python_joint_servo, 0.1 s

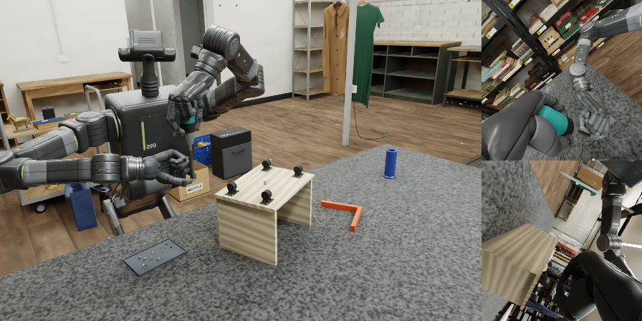R joints 91 63 -80 114 -32 26 35, 524 -89 213, 79 58 -22, -59 81 2, 0, tips 19 40 107, 19 52 108, 6 45 63, -10 43 56, -22 41 51. L joints 124 2 -76 51 121 -85 -32, 523 -96 356, -1 0 -100, 0 100 0, 29, tips 16 -23 124, 24 -66 125, 6 -67 125, -10 -43 56, -22 -42 51. Torso joints 172. Base. Camera 1336 -492 600, -77 53 -35, 57 82 -4
right.servo_j([1.583, 1.093, -1.404, 1.992, -0.555, 0.450, 0.618])
right.gripper.move(0.000)
right.move_thumb(0.019, 0.040, 0.107)
right.move_index(0.019, 0.052, 0.108)
right.move_middle(0.006, 0.045, 0.063)
right.move_ring(-0.010, 0.043, 0.056)
right.move_little(-0.022, 0.041, 0.051)
left.servo_j([2.160, 0.039, -1.327, 0.887, 2.112, -1.482, -0.563])
left.gripper.move(0.029)
left.move_thumb(0.016, -0.023, 0.124)
left.move_index(0.024, -0.066, 0.125)
left.move_middle(0.006, -0.067, 0.125)
left.move_ring(-0.010, -0.043, 0.056)
left.move_little(-0.022, -0.042, 0.051)
torso.move(0.172)
base.move(0.000, 0.000, 0.000)

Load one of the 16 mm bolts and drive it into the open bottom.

right.move_thumb(0.020, 0.054, 0.098)
right.move_index(0.022, 0.038, 0.098)
right.move_ring(-0.010, 0.043, 0.057)
left.servo_j([2.155, 0.052, -1.330, 0.916, 2.103, -1.463, -0.539])
left.gripper.move(0.014)
left.move_thumb(0.019, -0.050, 0.116)
left.move_index(0.021, -0.052, 0.120)
left.move_middle(0.006, -0.055, 0.121)
left.move_ring(-0.010, -0.042, 0.056)
left.move_little(-0.021, -0.041, 0.051)
